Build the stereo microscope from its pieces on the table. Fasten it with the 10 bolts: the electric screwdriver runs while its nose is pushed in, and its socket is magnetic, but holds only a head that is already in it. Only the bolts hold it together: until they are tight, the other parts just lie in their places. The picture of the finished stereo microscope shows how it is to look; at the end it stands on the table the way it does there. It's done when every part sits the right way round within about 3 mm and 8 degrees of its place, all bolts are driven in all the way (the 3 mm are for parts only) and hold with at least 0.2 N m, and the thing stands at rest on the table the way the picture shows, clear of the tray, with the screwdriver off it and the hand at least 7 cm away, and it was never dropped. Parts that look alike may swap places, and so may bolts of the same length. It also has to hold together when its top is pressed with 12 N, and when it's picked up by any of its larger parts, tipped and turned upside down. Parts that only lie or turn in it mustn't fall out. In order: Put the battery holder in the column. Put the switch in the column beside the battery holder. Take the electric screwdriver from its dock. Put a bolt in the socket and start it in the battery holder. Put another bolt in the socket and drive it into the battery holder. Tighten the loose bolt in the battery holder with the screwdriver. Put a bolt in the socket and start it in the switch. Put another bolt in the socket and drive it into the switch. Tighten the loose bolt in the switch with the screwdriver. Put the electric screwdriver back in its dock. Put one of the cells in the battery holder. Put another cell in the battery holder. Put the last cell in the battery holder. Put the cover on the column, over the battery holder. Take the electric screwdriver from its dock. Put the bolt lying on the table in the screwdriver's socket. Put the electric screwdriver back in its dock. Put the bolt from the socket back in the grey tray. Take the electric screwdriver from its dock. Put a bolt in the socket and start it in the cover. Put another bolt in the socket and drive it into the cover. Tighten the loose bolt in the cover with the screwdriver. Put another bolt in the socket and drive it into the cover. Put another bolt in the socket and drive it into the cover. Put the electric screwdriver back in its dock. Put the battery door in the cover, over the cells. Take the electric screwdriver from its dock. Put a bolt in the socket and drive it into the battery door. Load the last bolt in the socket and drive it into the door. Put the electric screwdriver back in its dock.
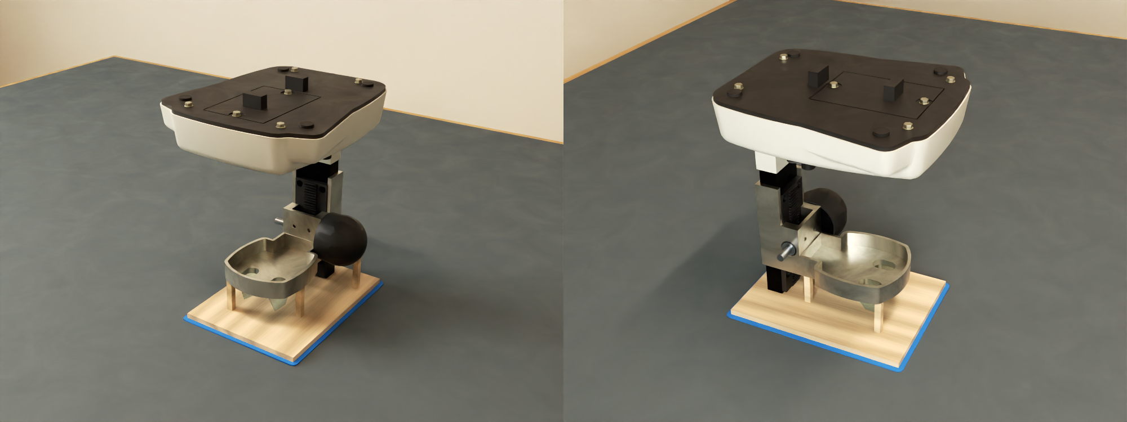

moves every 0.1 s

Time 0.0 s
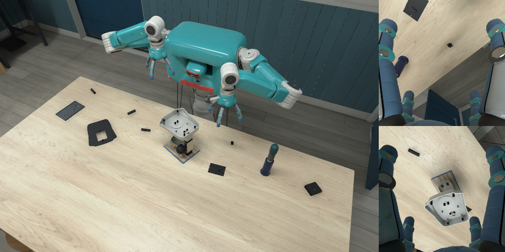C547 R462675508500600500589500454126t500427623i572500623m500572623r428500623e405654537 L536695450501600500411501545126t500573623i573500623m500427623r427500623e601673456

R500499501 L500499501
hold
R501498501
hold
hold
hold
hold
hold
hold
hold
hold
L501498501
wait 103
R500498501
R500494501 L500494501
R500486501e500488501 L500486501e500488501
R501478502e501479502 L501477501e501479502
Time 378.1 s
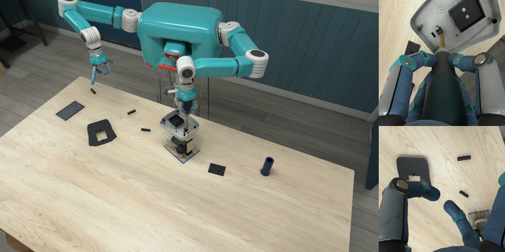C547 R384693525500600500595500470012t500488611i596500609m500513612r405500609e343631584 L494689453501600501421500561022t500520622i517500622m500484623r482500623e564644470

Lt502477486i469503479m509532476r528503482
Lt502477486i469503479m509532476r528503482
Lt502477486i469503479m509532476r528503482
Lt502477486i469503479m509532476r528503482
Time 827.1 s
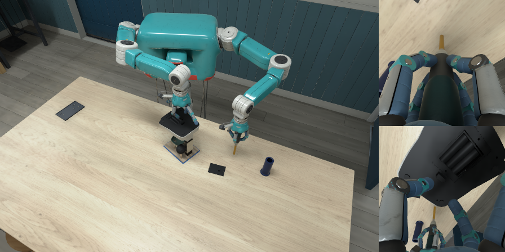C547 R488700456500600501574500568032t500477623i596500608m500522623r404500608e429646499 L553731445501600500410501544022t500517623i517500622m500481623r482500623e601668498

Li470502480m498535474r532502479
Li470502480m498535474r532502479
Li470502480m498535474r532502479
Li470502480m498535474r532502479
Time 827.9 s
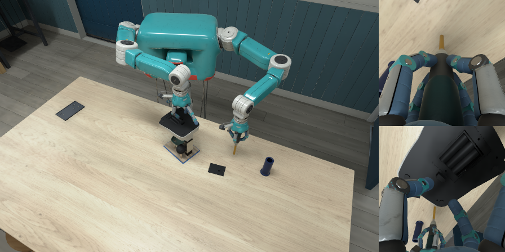C547 R488700456500600501574500568032t500477623i596500608m500522623r404500608e429646499 L553731445501600500410501544022t500517623i517500622m500481623r482500623e601668498

R500501501 Li470502480m498535474r532502479
R501506500499499500500 Li470502480m498535474r532502479
R502512500 Li470502480m498535474r532502479
R502516501499498500500 Li470502480m498535474r531502479
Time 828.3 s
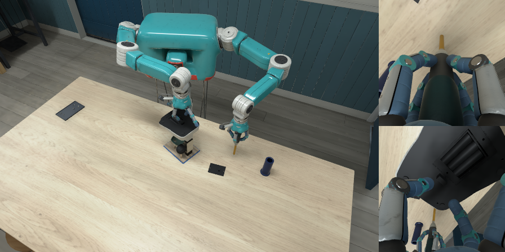C547 R488705456500600500573500568032t500477623i596500608m500522623r404500608e429647498 L553731445501600500410501544022t500517623i517500622m500481623r482500623e601668498

R501517501 Li470502480m498535474r531502479
R500514501 Li470502480m498535474r532502479
R500511500 Li470502480m498535474r532502479
R500509501 Li470502480m498535474r531502479
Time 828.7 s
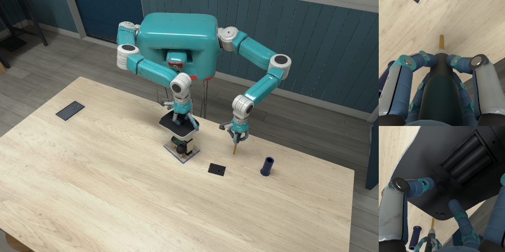C547 R488711456500600499572500569032t500477623i596500608m500522623r404500608e429651498 L553731445501600500410501544022t500517623i517500622m500481623r482500623e601668498

R500507501 Li470502480m498535474r531502479
R500505501 Li470502480m498535474r531502479
Li470502480m498535474r531502479
R499500501 Li470502480m498535474r531502479
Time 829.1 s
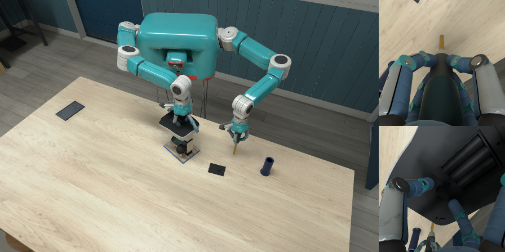C547 R488713456500600499572500569032t500477623i596500608m500522623r404500608e429653498 L553731445501600500410501544022t500517623i517500622m500481623r482500623e601668498

Li470502480m498535474r531502479
Li470502480m498535474r531502479
Li470502480m498535474r531502479
Rt500504500m500496500 Li470502480m498535474r531502479
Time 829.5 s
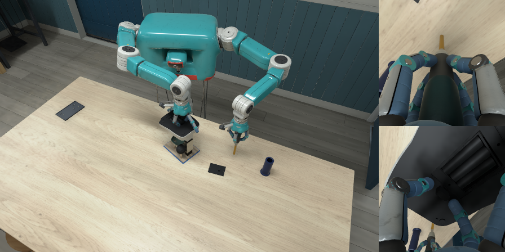C547 R488713456500600499572500569032t500477623i596500608m500522623r404500608e429653498 L553731445501600500410501544022t500517623i517500622m500481623r482500623e601668498

Li470502480m498535474r531502479
Rt500504500m500495500 Li470502480m498535474r531502479
Rt500504500m500495500 Li470502480m498535474r531502479
Rt500504500m500495500 Li470502480m498535474r531502479
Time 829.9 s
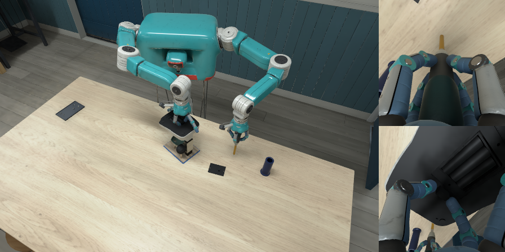C547 R488713456500600499572500569021t500483623i596500608m500517623r404500608e429653498 L553731445501600500410501544022t500517623i517500622m500481623r482500623e601668498

Rt500504500m500495500 Li470502480m498535474r531502479
Rt500504500m500495500 Lt499478487i472502481m498533476r529502480
Rt500504500m500495500 Lt500478486i470500479m500531479r530500479
Rt500505500m500494500 Li470500478m500531478
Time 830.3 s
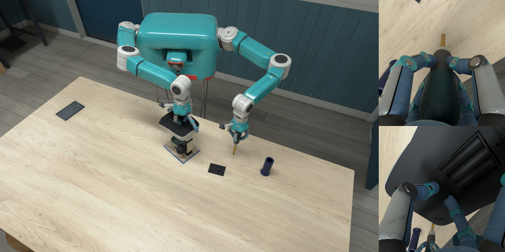C547 R488713456500600499572501569014t500486623i596500608m500513624r404500608e429653498 L553729445502600500410502544017t500514622i515500622m500484622r484500622e601667498

Rt500502499m500496498
Rt500505497i497500502m500490494r502500502
Rt500507495i495500504m500487492r504500504
Rt500509496i495500504m500487494r505500504
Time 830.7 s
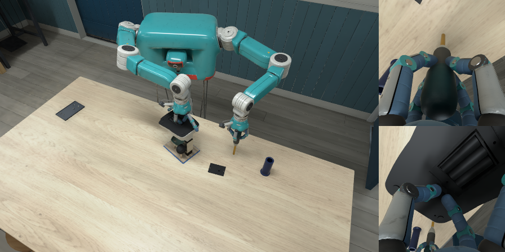C547 R488712456500600499572501569005t500490621i593500611m500508621r406500610e429652498 L553727445501600499410501544018t500514621i516500622m500483622r484500621e601666498

R500501499i495500504r505500504 L501501499500500500500
Ri495500504r505500504
Ri495500504r505500504
Ri494500504m500491495r506500504
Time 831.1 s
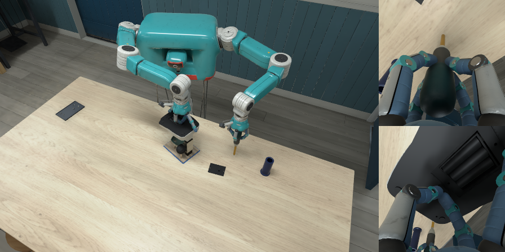C547 R488712456500600499572501569000t500493621i588500615m500502619r412500615e429652498 L553727444501600499410501544019t500514621i517500623m500481623r484500622e601666498

Ri494500504r506500504 L501503501
Ri494500504m500497499r506500504
Rt500504498i494500503r506500503
Rr505500503
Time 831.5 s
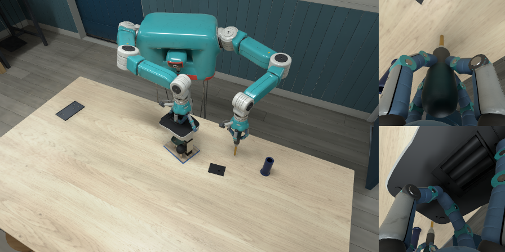C547 R488712456500600499572501569000t500493621i581500620m500502618r419500619e429652498 L553727444501600499410502544019t500515621i516500622m500482622r484500622e601666498

hold
Ri496500502r503500502
Rr502500501 Lr531500478
Rr501500500
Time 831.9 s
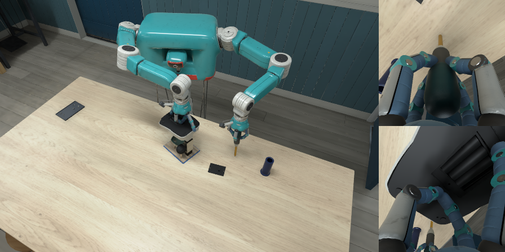C547 R488712456500600499572501569000t500493621i577500621m500502619r422500621e429652498 L553727444501600499410502544019t500515622i516500622m500482622r483500622e601666498

hold
Ri499500500r501500500
Rr502500501
Li470500479r530500479
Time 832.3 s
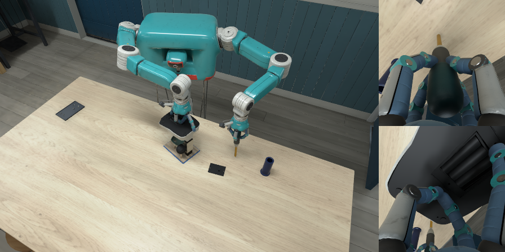C547 R488712456500600499572501569000t500493621i575500622m500502619r423500621e429652498 L553727444501600499410502544020t500516622i516500622m500483622r483500622e601666498

Rr502500501
Rt500504498
hold
Lr531500478
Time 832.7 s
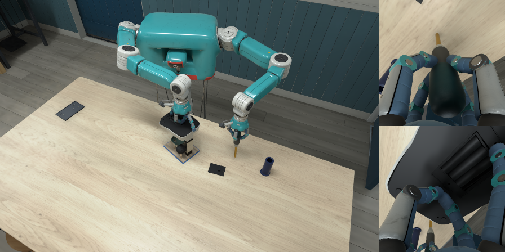C547 R488712456500600499572501569000t500494621i575500622m500502619r425500622e429652498 L553727445501600499410502544020t500517623i516500622m500483622r482500623e601666498

Lt500476485
hold
hold
hold
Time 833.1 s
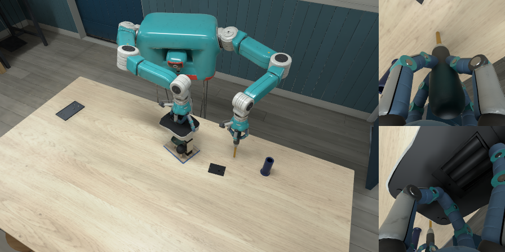C547 R488712456500600499572501569000t500494620i575500622m500501618r425500622e429652498 L553727444501600498410502544018t500515622i515500622m500484622r483500622e601666498

hold
hold
hold
Lt500478486
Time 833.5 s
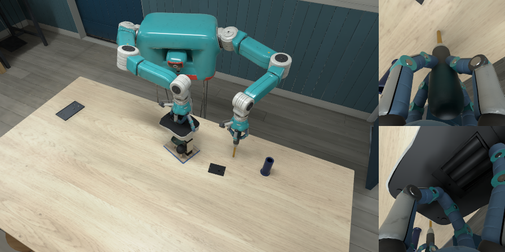C547 R488712456500600499572501569000t500494620i575500622m500501618r425500622e429652498 L553727444501600498410502544017t500515622i515500621m500484622r483500622e602666498

hold
hold
hold
hold
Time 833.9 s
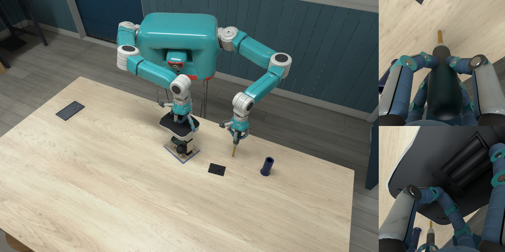C547 R488712456500600499572501569000t500494620i575500622m500501618r425500622e429652498 L553727444501600499410501544017t500515622i515500622m500484622r483500622e602666498

hold
hold
hold
Lm500531477
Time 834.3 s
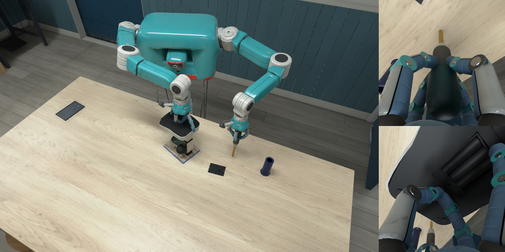C547 R488712456500600499572501569000t500494620i575500622m500501618r425500622e429652498 L553727444501600499410501544017t500515622i515500622m500484622r483500622e601666498

hold
Lt500479487
hold
hold
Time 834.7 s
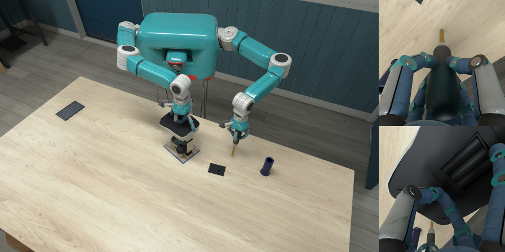C547 R488712456500600499572501569000t500494620i575500622m500501618r425500622e429652498 L553727445501600499410501544017t500515622i515500622m500484622r483500622e601666498

hold
hold
hold
hold
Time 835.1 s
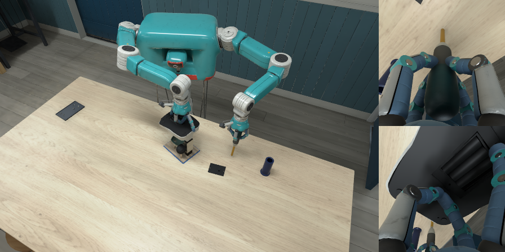C547 R488712456500600499572501569000t500494620i575500622m500501618r425500622e429652498 L553727445501600499410501544017t500514622i515500622m500484622r483500622e601666498

Lm500531476
hold
hold
hold
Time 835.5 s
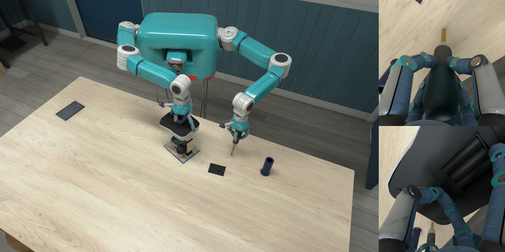C547 R488712456500600499572501569000t500494620i575500622m500501618r425500622e429652498 L553727445501600499410501544017t500514621i515500622m500484622r483500622e601666498

hold
Lt500480488i470500478
hold
hold
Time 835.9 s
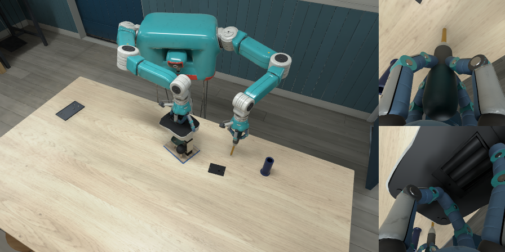C547 R488712456500600499572501569000t500494620i575500622m500501618r425500622e429652498 L553727445501600500410501544017t500514621i515500622m500484622r483500622e601666498

hold
hold
Li470499478
Li470499478
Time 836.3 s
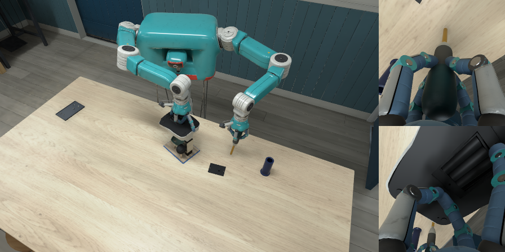C547 R488712456500600499572501569000t500494620i575500622m500501618r425500622e429652498 L553727445501600500410501544016t500514621i515500622m500484622r483500622e601666498

Li470499478
Li470499478m500532475r530499479
Li470499478r530499479
R501498501 Li470499478r530499479
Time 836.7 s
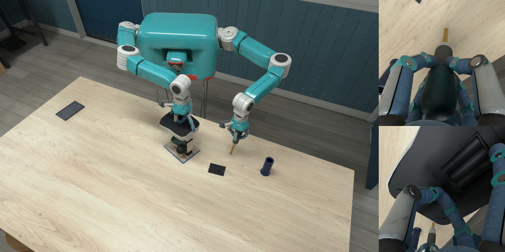C547 R488712456500600499572501569000t500494620i575500622m500501618r425500622e429652498 L553727445501600500410501544016t500514621i515500622m500484622r483500622e601666498

R501493501 L500499499i470499478r530499479
R501489500 L500496499t500479487i470500479m500532477r531500478
R502485501m500496498 L500495500
R500500501 L500498501500500500500
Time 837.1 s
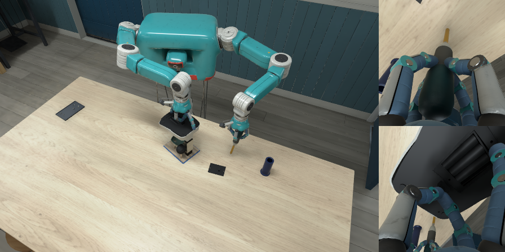C547 R488709456500600499572501569000t500494620i575500622m500501619r425500622e429650498 L553727445501600500410501544016t500513621i515500622m500483623r483500622e601666498

Li471500478
hold
L500499500
hold
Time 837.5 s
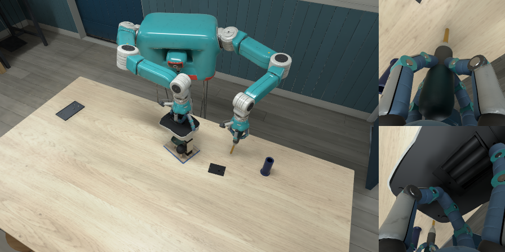C547 R488711456500600499572501569000t500494620i575500622m500501619r425500622e429651498 L553727445501600500410501544016t500513621i515500622m500483623r483500622e601666498

hold
hold
hold
hold
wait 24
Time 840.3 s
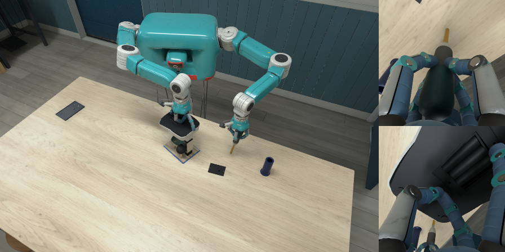C547 R488711456500600499572500569000t500494620i575500622m500501619r425500622e429651498 L553727444501600500410501544016t500513621i515500622m500483623r483500622e601666498

hold
hold
hold
hold
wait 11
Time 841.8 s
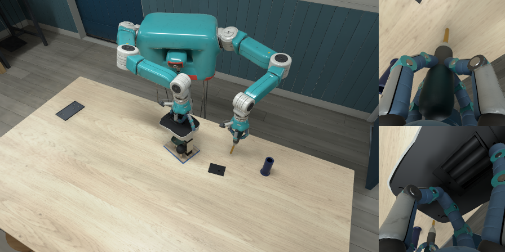C547 R488711456500600499572500569000t500494620i575500622m500501619r425500622e429651498 L553727444501600500410501544016t500513621i515500622m500483623r483500622e601666498

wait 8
Lr531499478
Lr531499478
Lr531499478
Lr531499478
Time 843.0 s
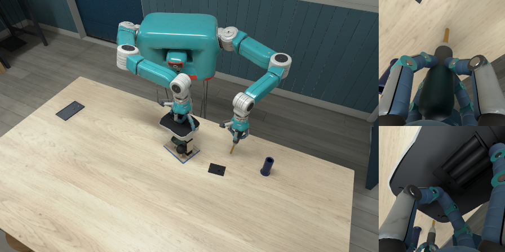C547 R488711456500600499572500569000t500494620i575500622m500501619r425500622e429651498 L553727444501600500410501544016t500513621i515500622m500483623r483500622e601666498

R500496501 L500497500i470499478r531499478
R500491501 L500495500i470499478r531499478
R500487501 L500493500i470499478r531499478
R500485500 L500490500i470499478r531499478
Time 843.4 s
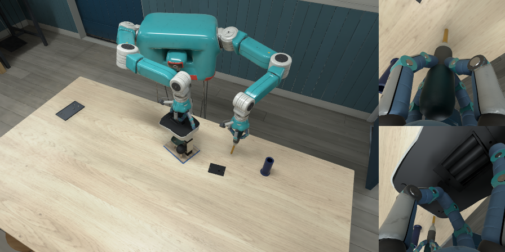C547 R488708456500600499572500569000t500494620i575500622m500501619r425500622e429650498 L553726444501600501410501544016t500513621i515500622m500483623r483500622e601666498

R499483501t500501499i503500499m500499499r497500498 L500489500i471499478r531499478
R499482501t500499501i510500495m500504502r489500494 L500490500i471499478r531499478
R500482501t500488503i517500490m500517504r483500490 Li471499478r531499478
R500483501t500484503i515500490m500521504 Li470499478r531499478
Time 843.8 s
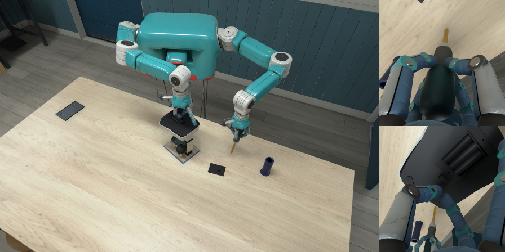C547 R488701456500600499572501569007t500488622i587500616m500509621r412500616e429646499 L553723444501600500410501544016t500513621i515500622m500483623r483500622e601665498

R500488502i511500492r489500492 L500497501i470499478r531499478
Ri507500494r494500495 Li470499478r531499478
Rt500497500r496500496 Li471499478r531499478
Li471499478r531499478
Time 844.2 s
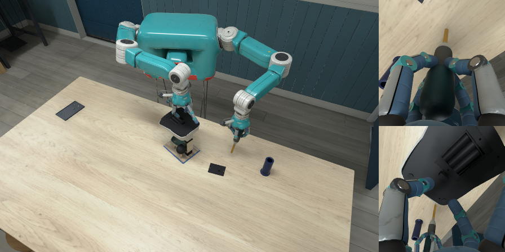C547 R488699456500600499572500569031t500478624i595500609m500522623r405500610e429645499 L553723444501600500410501544016t500513621i515500622m500483623r483500622e601664498

Li470499478r531499478
R500499501r497500497 Li470499478r531499478
Rr497500497 Li470499478r531499478
Li470499478r531499478
Li470499478r531499478
Li470499478r531499478
Li470499478r531499478
Li470499478r531499478
Li470499478r531499478
Li470499478r531499478
Li470499478r531499478
Li470499478r531499478
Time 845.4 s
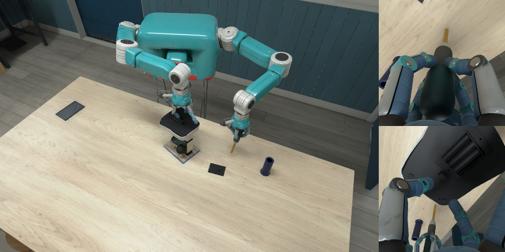C547 R488699456500600499572500569032t500477623i596500608m500523623r407500612e429645499 L553723444501600500410501544016t500513621i515500622m500483623r483500622e601664498

Li470499478r531499478
Li470499478r531499478
Li470499478r531499478
Li470499478r531499478
Li470499478r531499478
Li470499478r531499478
Li470499478r531499478
Li470499478m500532478r531499478
Li470499478r531499478
Li470499478r531499478
Li470499478r531499478
Li470499478r531499478
Li470499478r531499478
Li470499478r531499478
Li470499478r531499478
Li470499478r531499478
Li470499478r531499478
Li470499478r531499478
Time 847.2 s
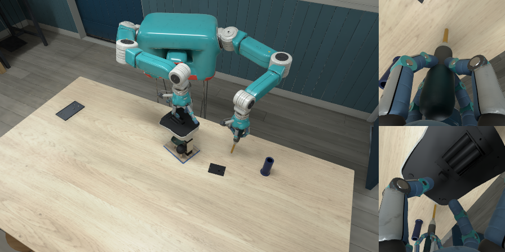C547 R488699456500600499572500569032t500477623i596500608m500523623r407500612e429645499 L553723444501600500410501544016t500513621i515500622m500483623r483500622e601664498

Li470499478r531499478
Li470499478r531499478
Li470499478r531499478
Li470499478r531499478
Li470499478r531499478
Li470499478r531499478
Li470499478r531499478
Li470499478r531499478
Li470499478r531499478
Li470499478r531499478
Li470499478r531499478
Li470499478r531499478
Li470499478r531499478
Li470499478r531499478
Li470499478r531499478
Li470499478r531499478
Li470499478r531499478
Li470499478r531499478
Li470499478r531499478
Li470499478r531499478
Li470499478r531499478
Li470499478r531499478
Li470499478r531499478
Li470499478r531499478
Li470499478r531499478
Li470499478r531499478
Li470499478r531499478
Li470499478r531499478
R497498503500501500500 Li470499478r531499478
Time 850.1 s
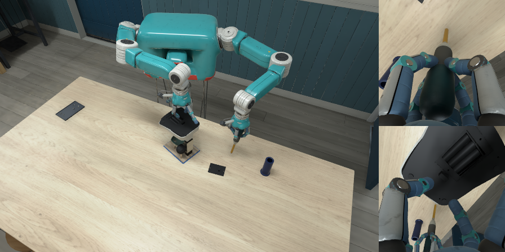C547 R488699456500600499572500569032t500477623i596500608m500523623r407500612e429645499 L553723444501600500410501544016t500513621i515500622m500483623r483500622e601664498

R491497507500503500500 Li470499478r531499478
R480496512500505500500 Li470499478r531499478
R468496517500508500500 Li470499478r531499478
R459495520500511500500 Li470499478r531499478
